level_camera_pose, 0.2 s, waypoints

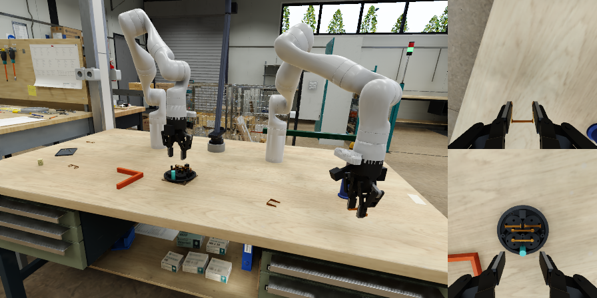R -175 296 910, -1 100 0, 88 1 -47, 55. L 386 339 610, -1 100 -1, -14 1 99, 34. Camera 410, 1 29 96, 100 -3 0
R456574478499600500588501453055 L597585403499600499486501599034

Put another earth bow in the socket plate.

R456574478500600500588500453055 L585578407500600500513500599000
